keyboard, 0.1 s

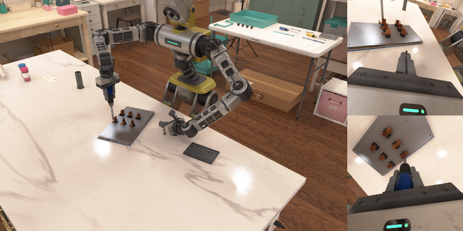R -329 756 1342, 0 100 -1, -71 0 -71, 31. L -62 863 1250, -64 33 69, 73 0 68, 2. Base. Camera 1683, 0 54 84, 100 0 0

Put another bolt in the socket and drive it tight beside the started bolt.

R> x31 L> x2
